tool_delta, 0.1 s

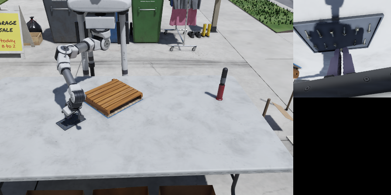R -440 929 1214, -42 84 34, -57 5 -82, 6. Base. Camera 1727, 1 54 84, 100 -2 0

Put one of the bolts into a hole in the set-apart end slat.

R501479468506513481494 B500500500
